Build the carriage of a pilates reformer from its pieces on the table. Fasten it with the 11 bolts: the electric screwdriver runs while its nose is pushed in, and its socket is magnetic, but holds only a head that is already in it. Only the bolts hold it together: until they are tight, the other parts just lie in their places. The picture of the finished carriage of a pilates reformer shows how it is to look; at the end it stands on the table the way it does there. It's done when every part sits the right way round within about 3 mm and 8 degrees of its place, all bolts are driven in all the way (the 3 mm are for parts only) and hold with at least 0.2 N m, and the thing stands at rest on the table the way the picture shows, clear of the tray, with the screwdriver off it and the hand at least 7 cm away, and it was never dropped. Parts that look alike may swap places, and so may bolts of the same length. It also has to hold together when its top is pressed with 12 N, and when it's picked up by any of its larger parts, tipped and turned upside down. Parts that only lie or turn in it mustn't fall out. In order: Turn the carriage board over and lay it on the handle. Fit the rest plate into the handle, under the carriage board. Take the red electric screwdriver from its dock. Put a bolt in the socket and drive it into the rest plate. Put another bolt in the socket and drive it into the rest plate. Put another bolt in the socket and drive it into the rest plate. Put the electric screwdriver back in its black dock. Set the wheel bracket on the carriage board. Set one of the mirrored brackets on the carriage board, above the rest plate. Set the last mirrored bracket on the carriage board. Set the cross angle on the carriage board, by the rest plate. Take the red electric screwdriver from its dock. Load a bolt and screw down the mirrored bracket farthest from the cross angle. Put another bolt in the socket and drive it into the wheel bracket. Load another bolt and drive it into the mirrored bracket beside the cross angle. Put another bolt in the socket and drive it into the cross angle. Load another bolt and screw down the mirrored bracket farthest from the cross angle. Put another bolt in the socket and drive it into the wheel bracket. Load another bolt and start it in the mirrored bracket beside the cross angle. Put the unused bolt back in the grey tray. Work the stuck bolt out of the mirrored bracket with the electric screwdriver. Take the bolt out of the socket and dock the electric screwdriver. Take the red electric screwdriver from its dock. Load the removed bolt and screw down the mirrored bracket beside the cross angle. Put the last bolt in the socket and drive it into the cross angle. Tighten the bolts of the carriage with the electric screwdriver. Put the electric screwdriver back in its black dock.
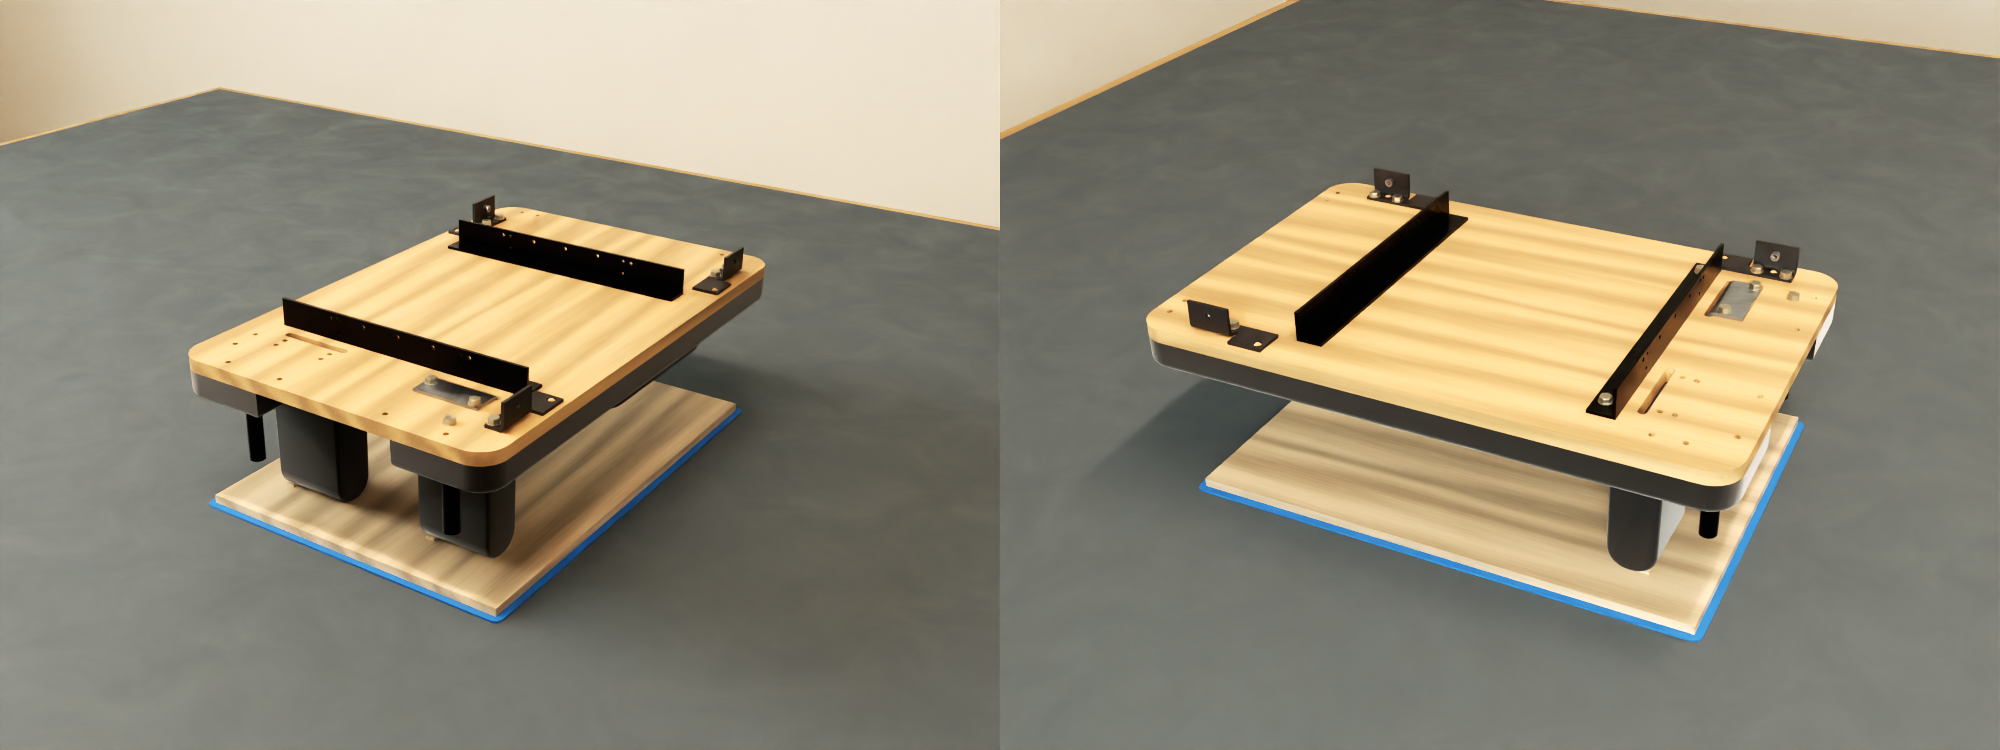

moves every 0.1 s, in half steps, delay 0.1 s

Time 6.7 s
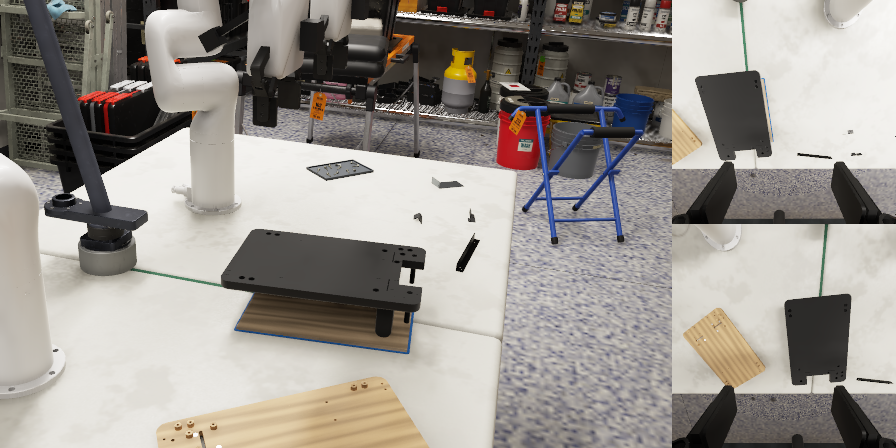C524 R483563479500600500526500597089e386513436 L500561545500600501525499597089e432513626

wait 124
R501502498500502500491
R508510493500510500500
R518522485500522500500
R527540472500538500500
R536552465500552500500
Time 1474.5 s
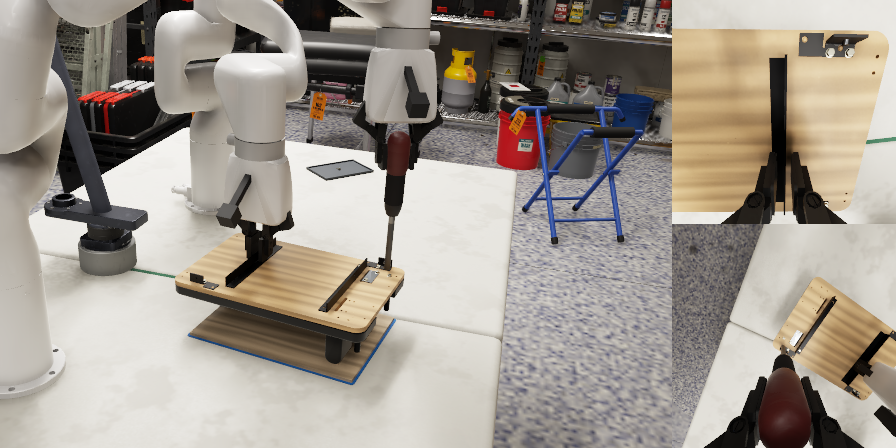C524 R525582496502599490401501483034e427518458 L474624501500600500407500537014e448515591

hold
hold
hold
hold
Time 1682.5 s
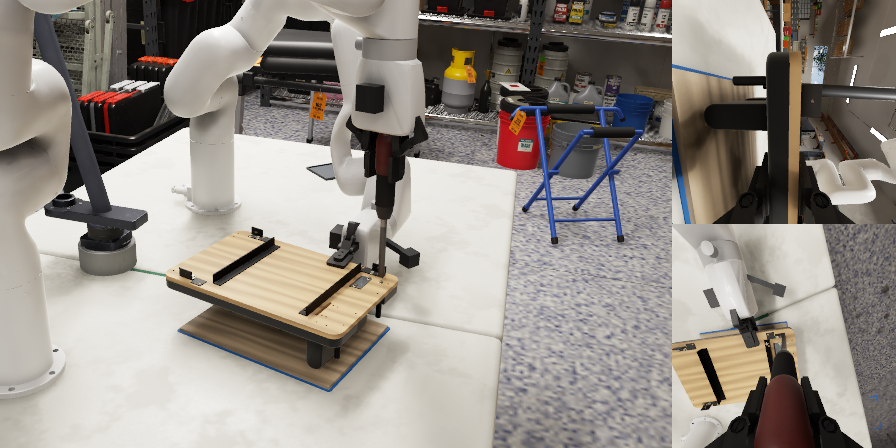C524 R521584490503600494580494440033e419515454 L506631499462503408499400497023e488536587

hold
hold
R496502500501494503500
R496504500501484503500
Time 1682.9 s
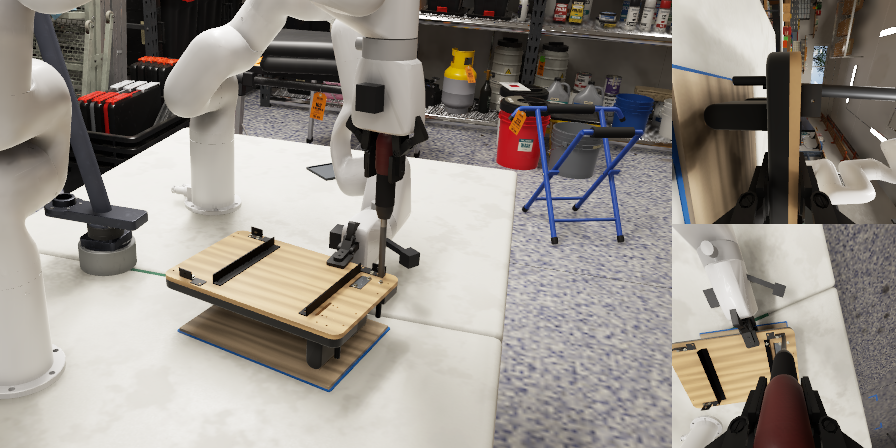C524 R521584490503600494581494441033e420515454 L506631499462503408499400497023e488536587

R496504500503478502500
R497504498503476502500
R497502498502476501500
R497504498502476501500
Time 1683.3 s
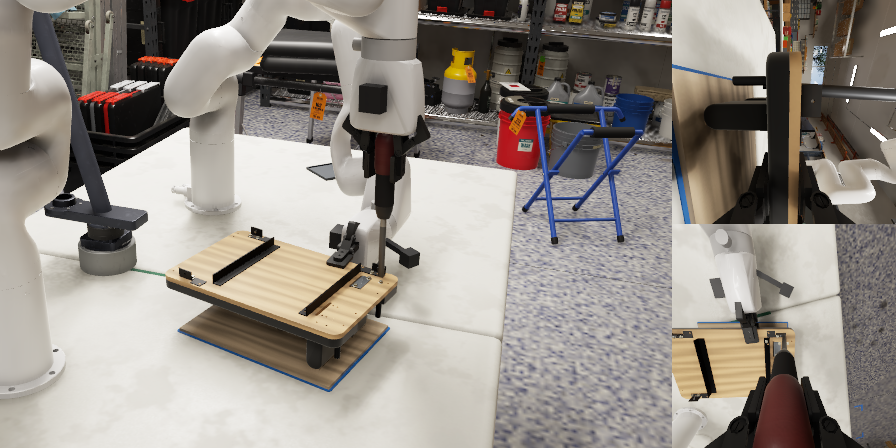C524 R521584489504600495589495455033e419515454 L506631499462503408499400497023e488536587

R497504498501476503500
R498504496502476501500
R498504496502476501500
R496502495502476501500
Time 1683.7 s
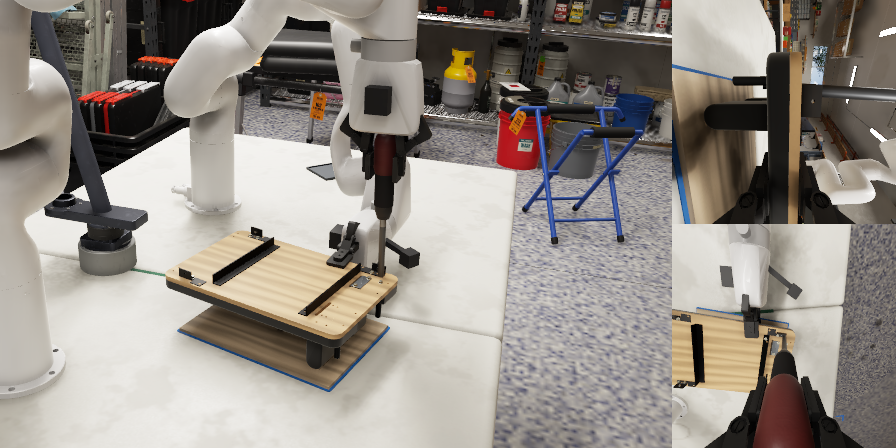C524 R521584489504600496596494471033e418515454 L506631499462503408499400497023e488536587

R496504495501474503500
R496504495502474501500
R498506496502476501500
R496506495501476503500
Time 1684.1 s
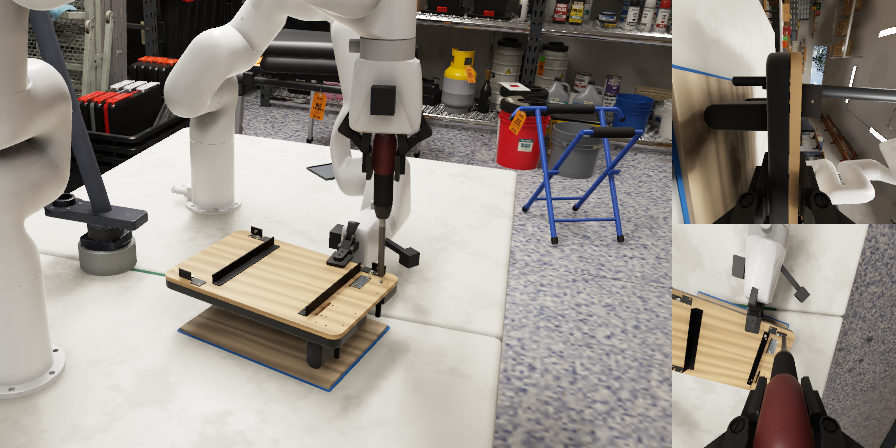C524 R521584489505600496599494489033e417515454 L506631499462503408499400497023e488536587

R496506495501476503500
R496508495502476501500
R496506495502476501500
R497506494501476503500
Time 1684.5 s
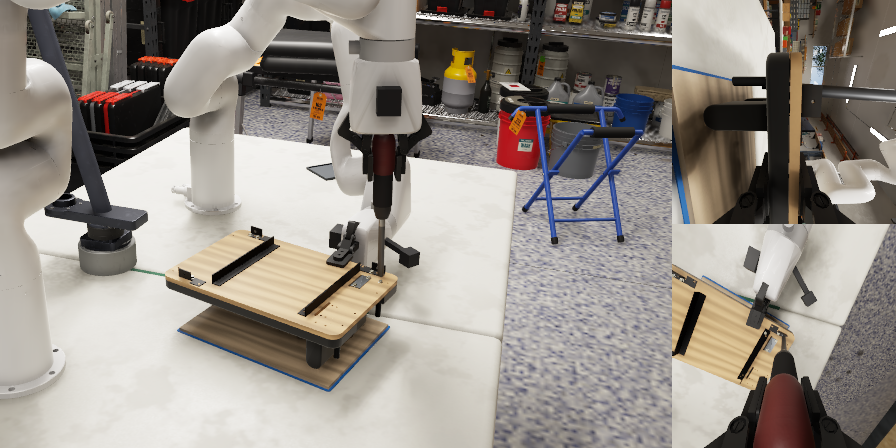C524 R521584489505600498599495509033e417514454 L506631499462503408499400497023e488536587

R497506494502476501500
R497506494500476500500
R497506494499484502500
R497508494
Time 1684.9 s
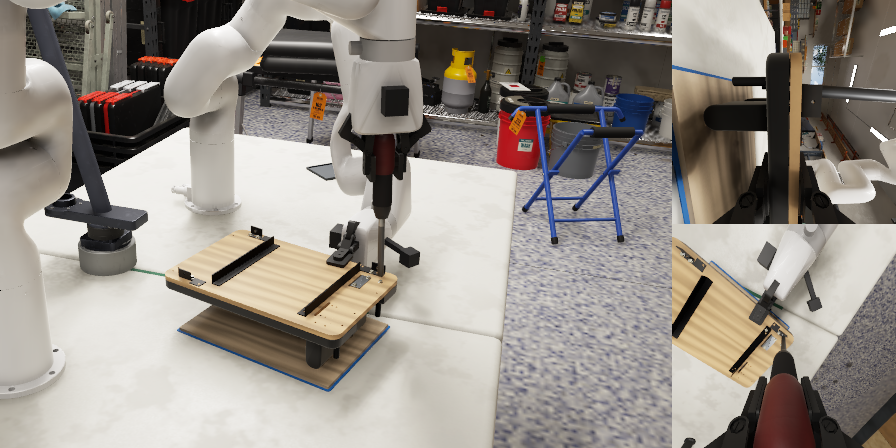C524 R521584488506600498597495522033e417514454 L506631499461503408499400497023e488536587

R497506494501498503500
hold
hold
hold
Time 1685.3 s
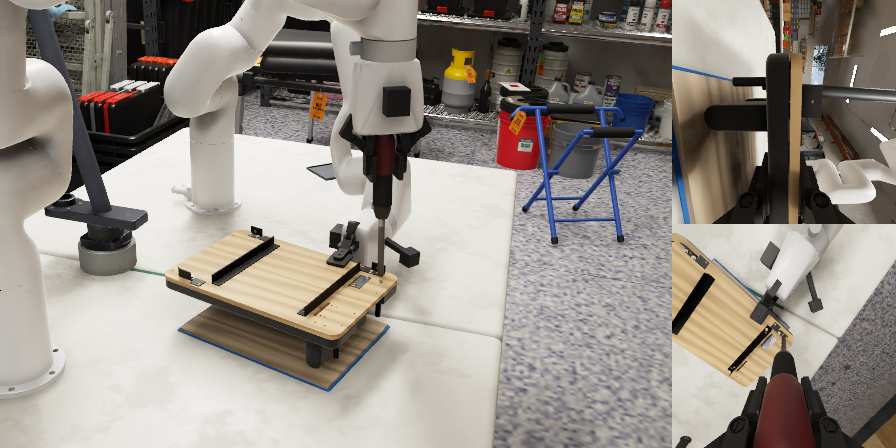C524 R521584488506600498597495523033e417514454 L506631499461503408499400497024e488536587

hold
hold
hold
hold
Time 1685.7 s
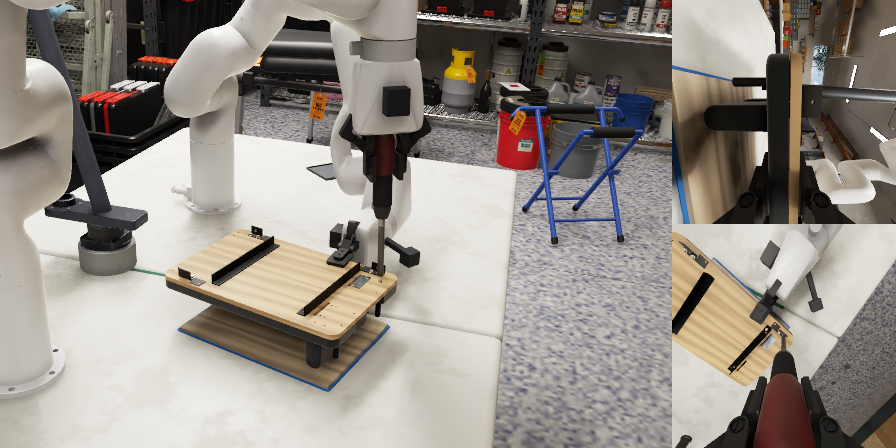C524 R521584488506600498597495523033e417514454 L506631499461503408499400497023e488536587

hold
hold
hold
hold
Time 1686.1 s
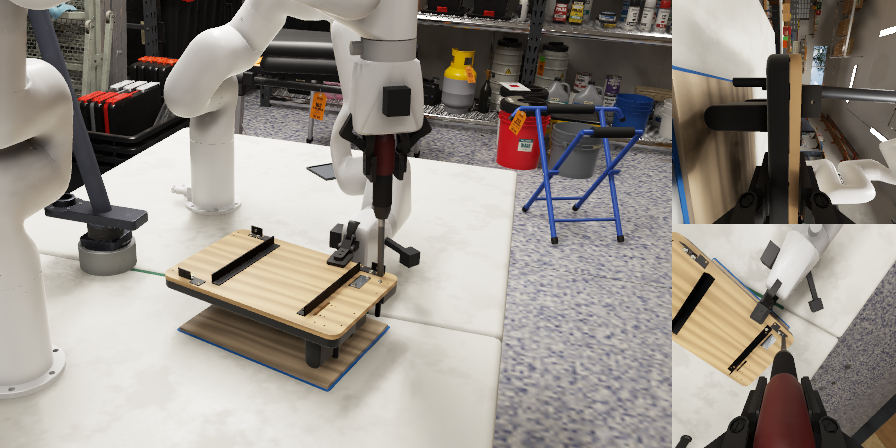C524 R521584488506600499597495523033e417514454 L506631499462503408499400497023e488536587

hold
hold
hold
hold
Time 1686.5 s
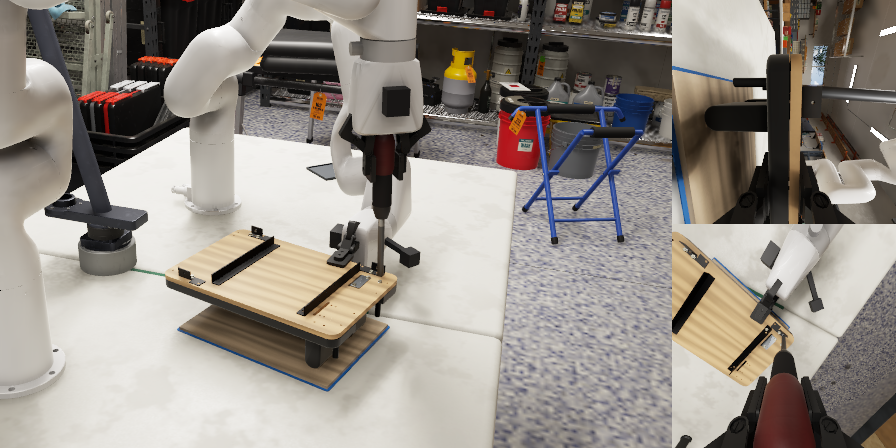C524 R521584488505600498597495523033e417514454 L506631499461503408499400497023e488536587

hold
hold
hold
hold
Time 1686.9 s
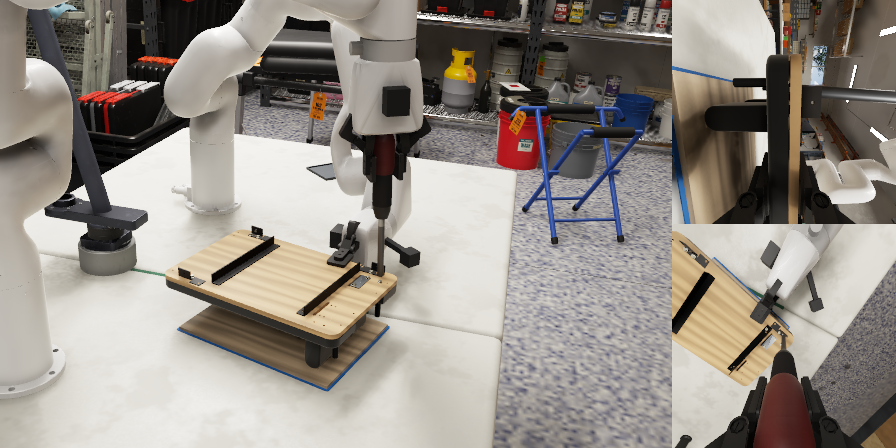C524 R521584488506600498597495523033e417514454 L506631499461503408499400497023e488536587

hold
hold
R497506494500498500500
R497506494500488500500
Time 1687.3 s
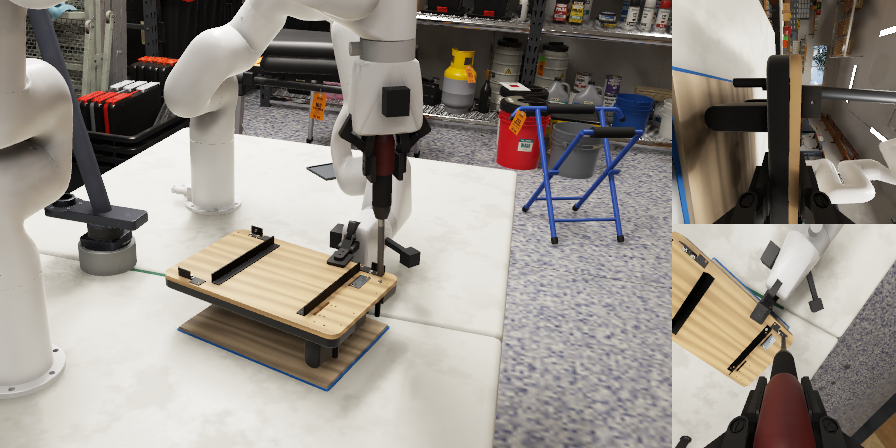C524 R521584488506600498597495523033e417514454 L506631499461503408499400497024e488536587

R498506492500474500500
R499506490501466503500
R500506491499464502500
R500506491500464500500
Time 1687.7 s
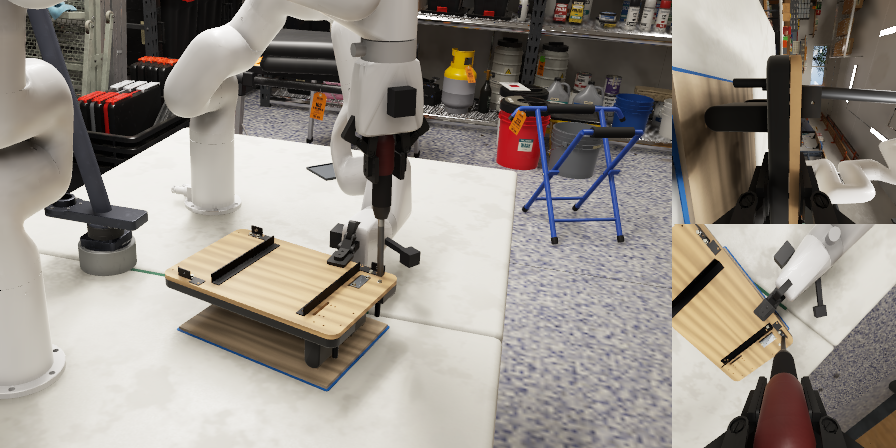C524 R522584488506600499588495547033e417514453 L506631499461503408499400497023e488536587

R500506491500464500500
R501506489500466500500
R499506490502464501500
R500506488502466501500
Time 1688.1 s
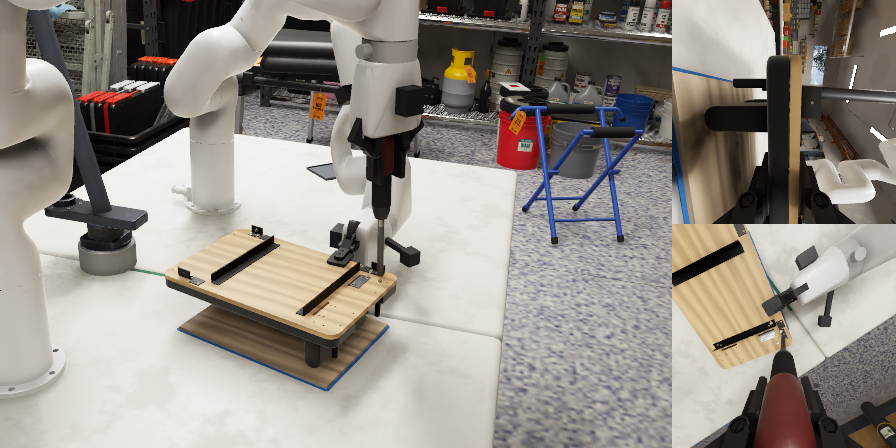C524 R522584488506600500575496566033e417515453 L506631499462503408499400497024e488536587

R501506489502464501500
R501508489502464501500
R502508488503466499500e501500489
R503506490503466499500
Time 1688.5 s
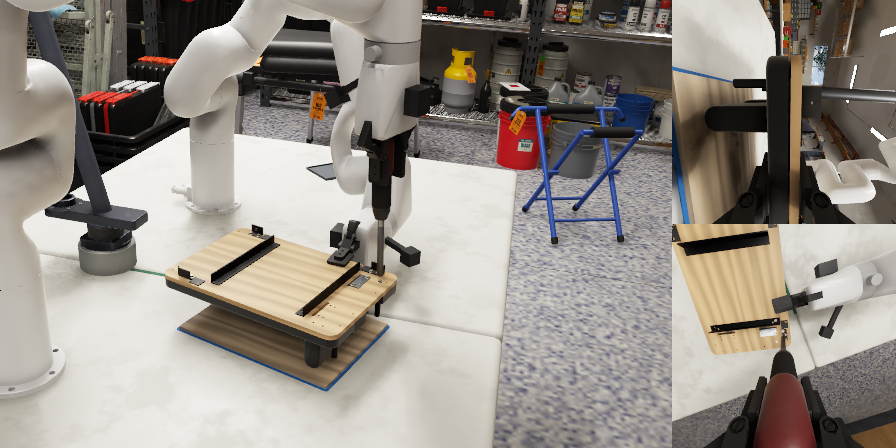C524 R522584488505600501556496583033e418515452 L506630499461504408499400497024e487536587

R504506489503464499500
R504506489503464499500
R502506488503466499500
R502508488504478500500
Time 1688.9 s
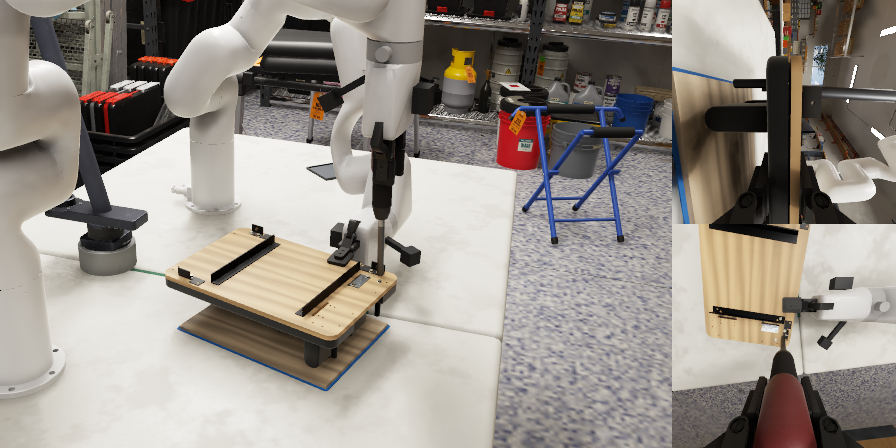C524 R523584488504600502532497595033e419515451 L507630499462504408499400497024e488536587

hold
hold
hold
hold
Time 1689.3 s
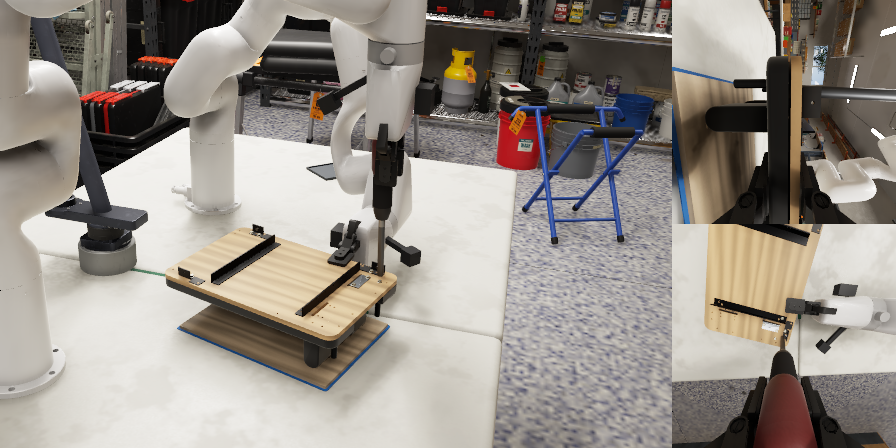C524 R523584488504600502529497596033e419515451 L507630499462504408499400496024e487536587

R500508488
R500506488
hold
hold
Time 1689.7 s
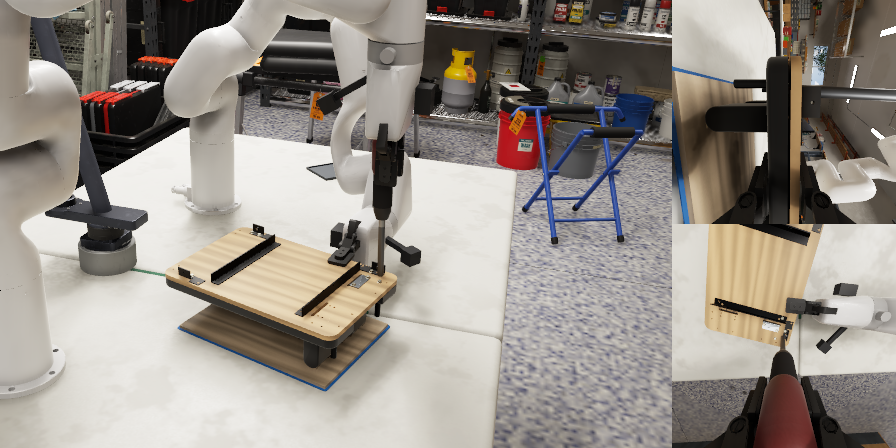C524 R523584488504600502529497596033e419515451 L507630499462504408499400497024e487536587

hold
hold
hold
hold
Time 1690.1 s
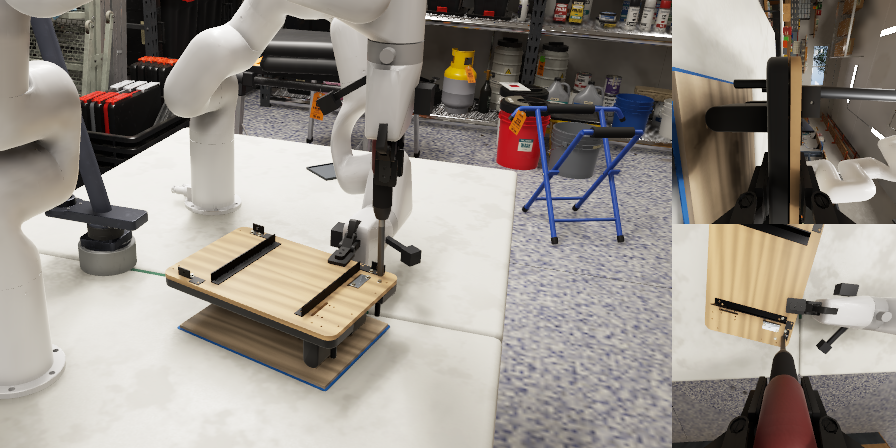C524 R523584488504600502529497596033e419515451 L507630499462504408499400497024e488536587

hold
hold
hold
hold
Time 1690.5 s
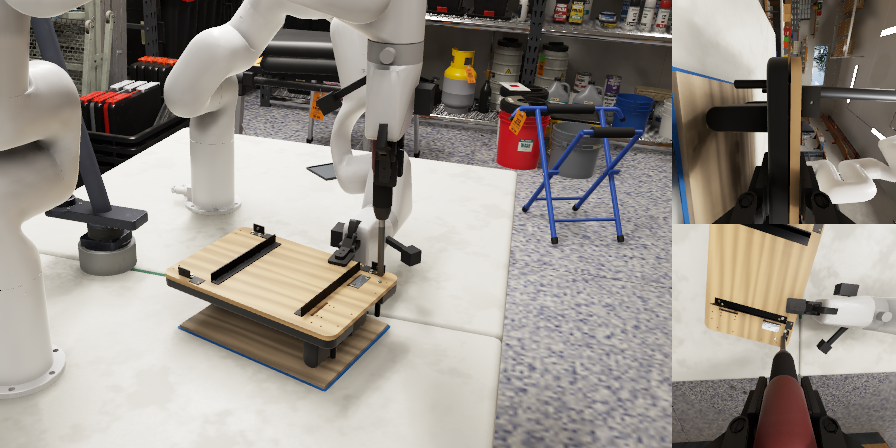C524 R523584488504600502529497596033e419515451 L507630499462504408499400497024e487536587

hold
hold
hold
hold
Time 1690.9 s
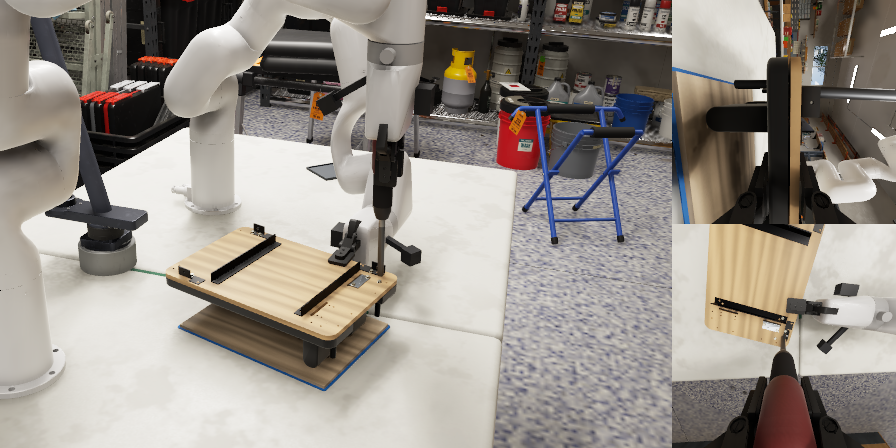C524 R523584488504600502529497596033e419515451 L507630499462504408499400496024e487536587

hold
hold
hold
hold
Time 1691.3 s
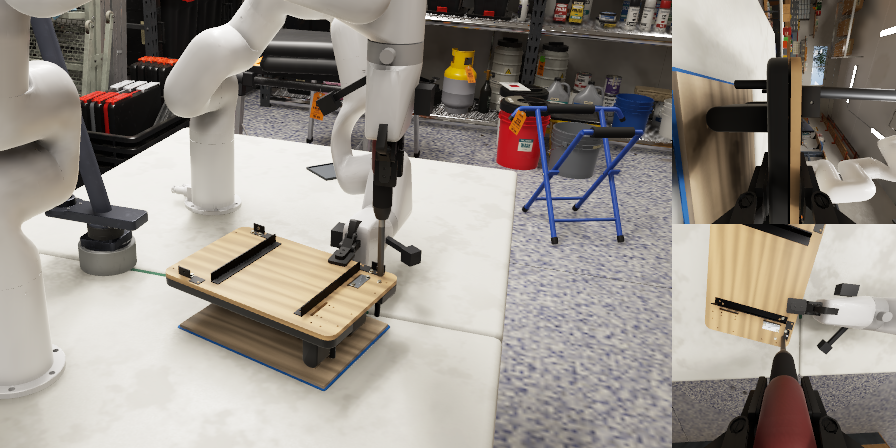C524 R523584488504600502529497596033e419515451 L507630499462504408499400497024e487536587

hold
R501508489
R501506489
R500504491
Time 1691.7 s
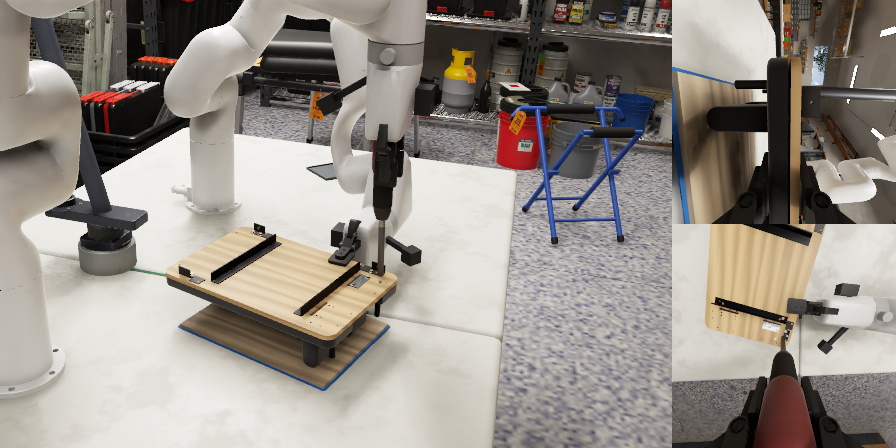C524 R523584488504600502529497596033e420515451 L507630499462504408499400496024e487536587

hold
hold
hold
hold
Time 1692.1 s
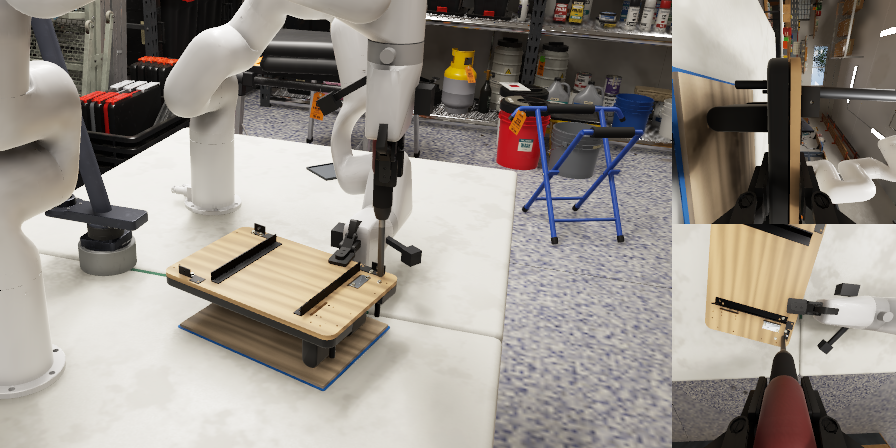C524 R523584488504600502529497596033e420515451 L507630499462504408499400496024e487536587

R501506489
R500504491
hold
hold
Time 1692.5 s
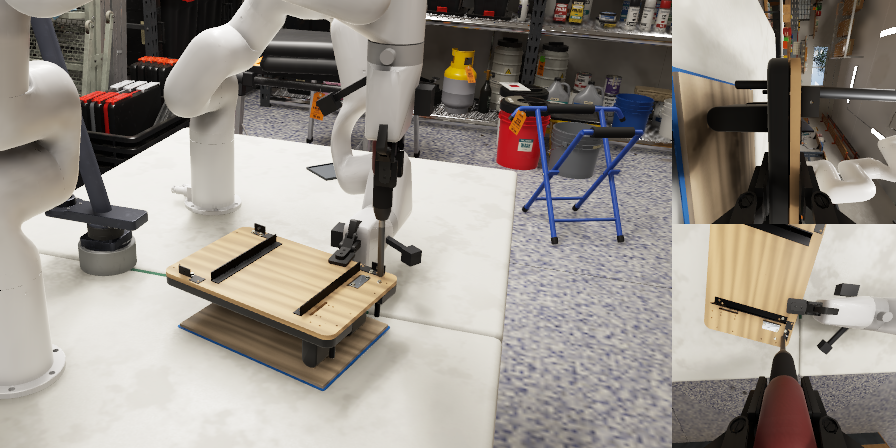C524 R523584488504600502529497596033e419515451 L507630499462504408499400496024e487535587

hold
hold
hold
hold
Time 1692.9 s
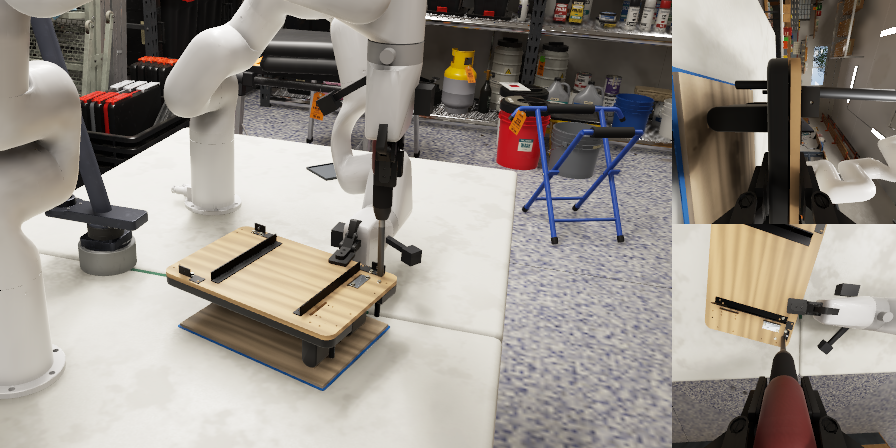C524 R523584488504600502529497596033e420515451 L507630499462504408499400496024e487535587

hold
hold
hold
hold
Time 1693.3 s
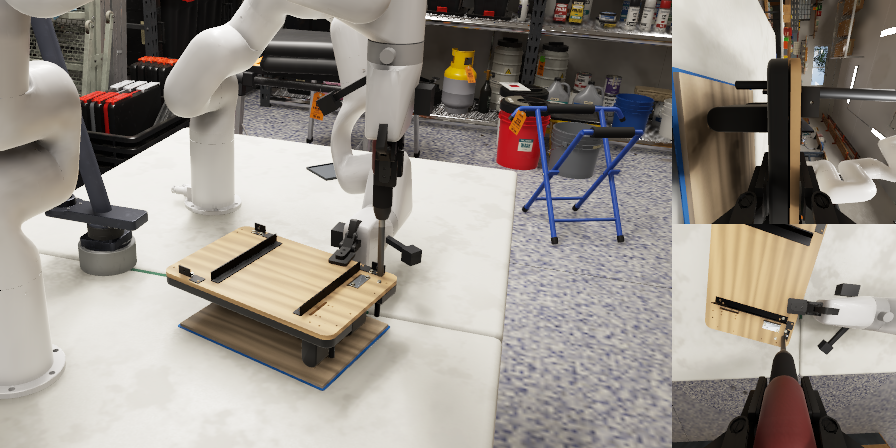C524 R523584488504600502529497596033e419515451 L507630499462504408499400497024e487536587

hold
hold
hold
hold
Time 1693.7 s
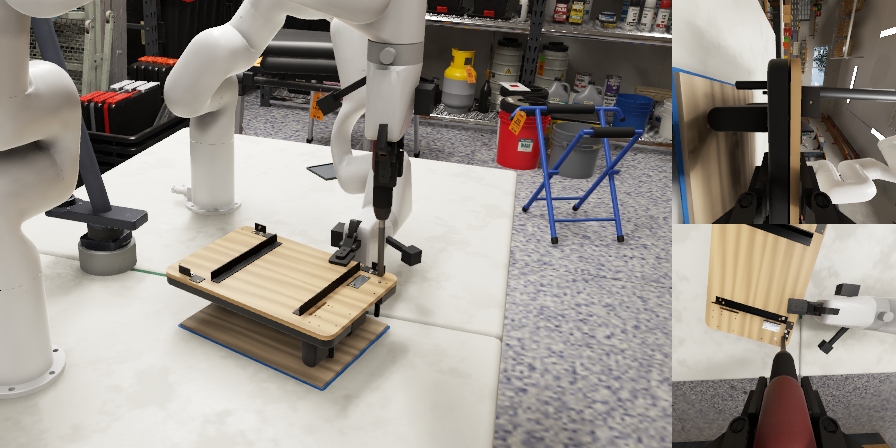C524 R523584488504600501529497596033e419515451 L507630499462504408499400497024e488536587

hold
hold
hold
hold
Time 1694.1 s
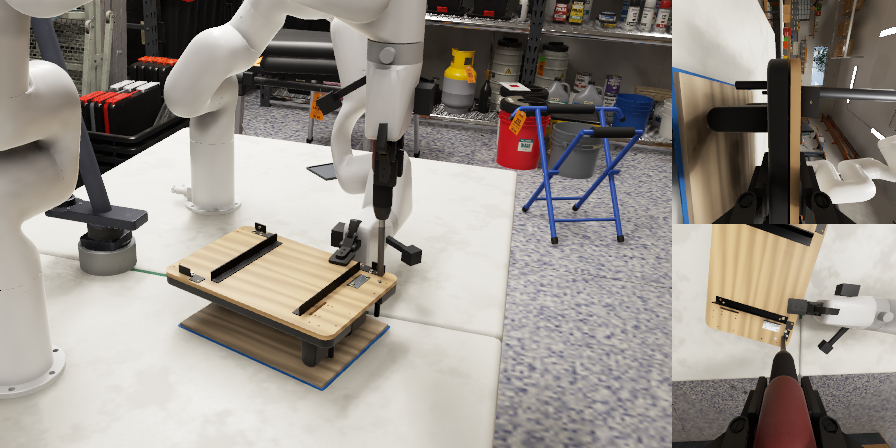C524 R523584488504600502529497596033e419515451 L507630499462504408499400497024e487536587

hold
hold
hold
hold
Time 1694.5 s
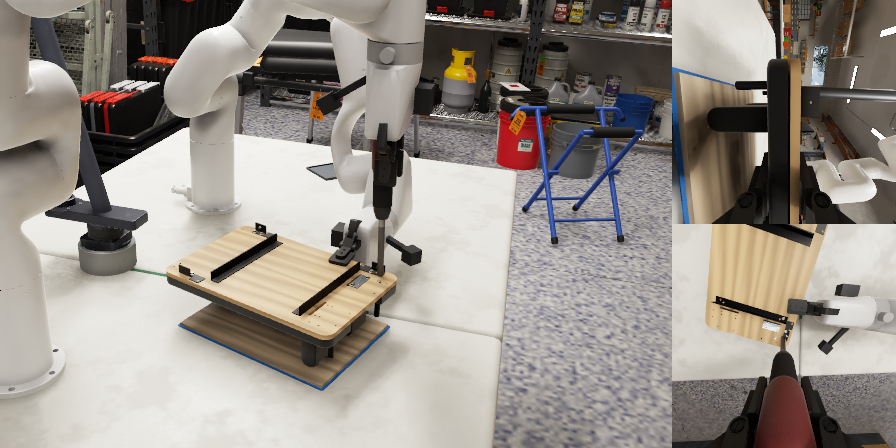C524 R523584488504600502529497596033e419515451 L507630499462504408499400497024e487536587

hold
hold
hold
hold
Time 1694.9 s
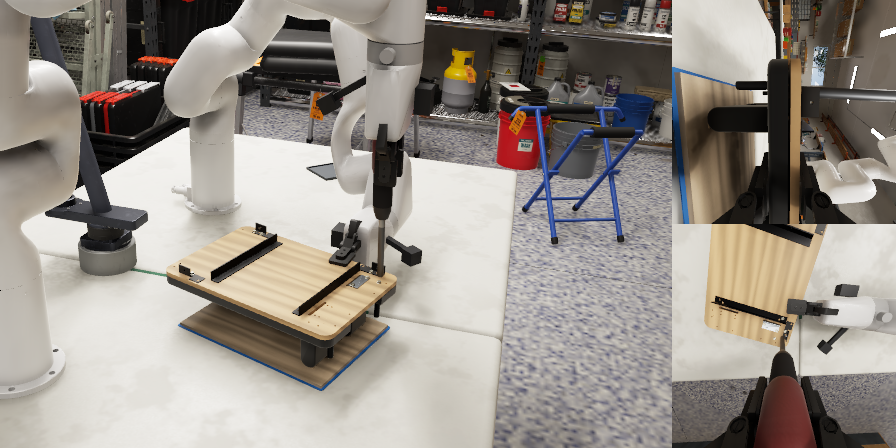C524 R523584488504600502529497596033e420515451 L507630499462504408499400497024e488536587

hold
hold
hold
hold
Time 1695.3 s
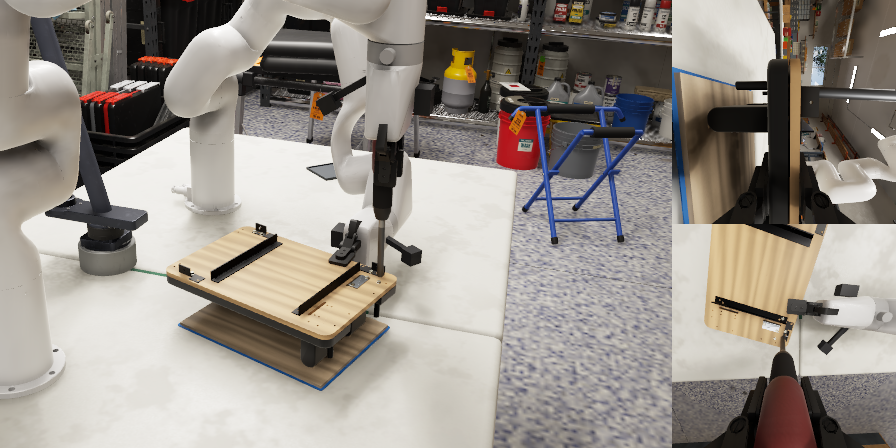C524 R523584488504600501529498596033e420515451 L507630499462504408499400497023e488536587

hold
hold
hold
hold
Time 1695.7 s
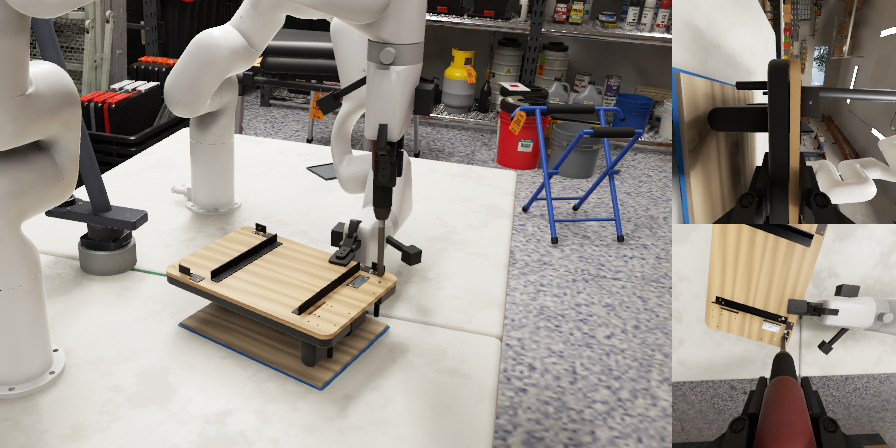C524 R523584488504600502529497596033e419515451 L507630499462504408499400496024e487536587

hold
hold
hold
hold
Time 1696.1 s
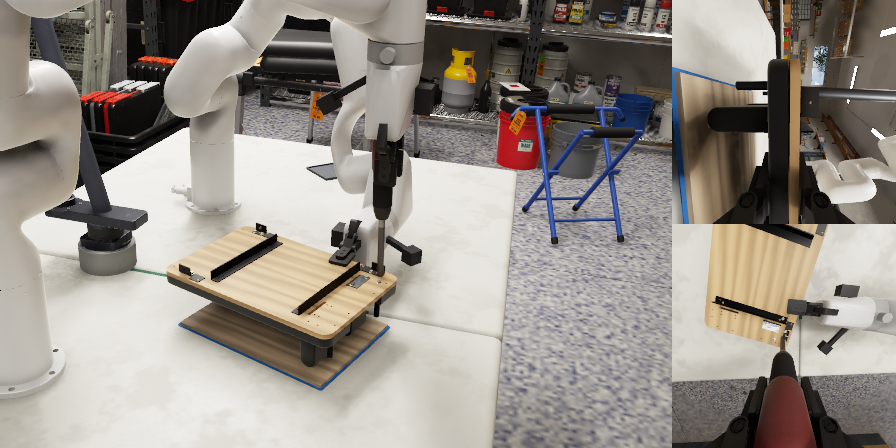C524 R523584488504600502529497596033e419515451 L507630499462504408499400497024e487536587

hold
hold
hold
hold
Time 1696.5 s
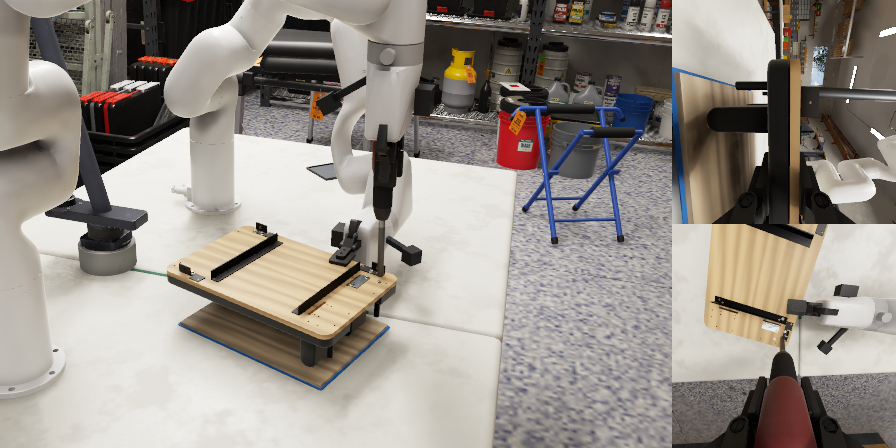C524 R523584488504600502528497596033e419515451 L507630499462504408499400497024e488536587

hold
hold
hold
hold
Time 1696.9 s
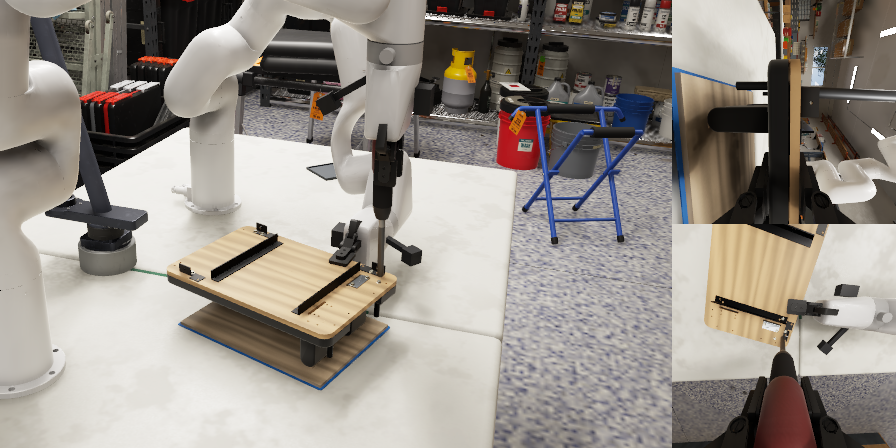C524 R523584488504600502529497596033e419515451 L507630499462504408499400497024e488536587

hold
hold
hold
R500504491504520500500
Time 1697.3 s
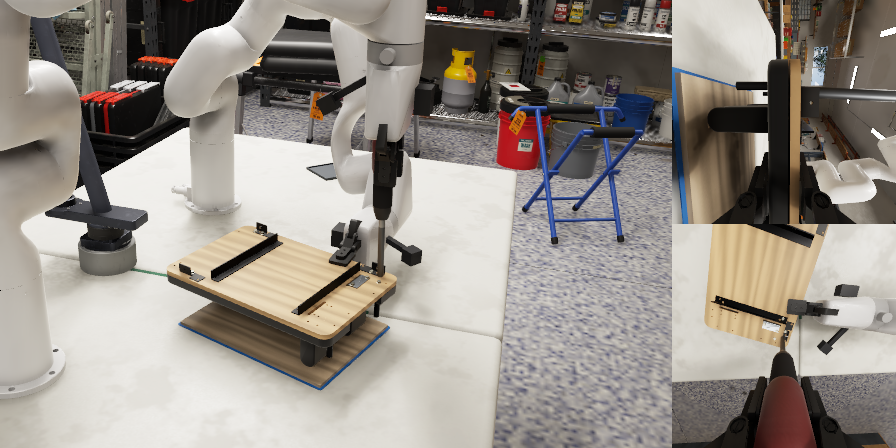C524 R523584488504600502528497596033e419515451 L507630499462504408499400497024e488536587

R499506490504548500500
R497504494503566499500
R494504494504572498500
R496502495504574500500
